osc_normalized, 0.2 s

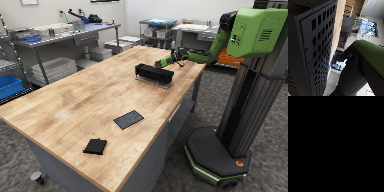R 506 -312 137, 65 -64 -41, 70 72 0, 68, tips 15 -11 123, 15 101 125, 7 44 74, -10 40 66. Base. Camera 777 816 606, -13 -83 -54, -99 16 0

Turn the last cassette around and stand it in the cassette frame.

[0.002, 0.001, 0.030, -0.007, -0.004, 0.001, -0.44, 0.000, 0.000, 0.000, 0.000, 0.000, 0.000, 0.000, 0.000, 0.000, 0.000, 0.000, 0.000, 0.000, 0.000, 0.000]
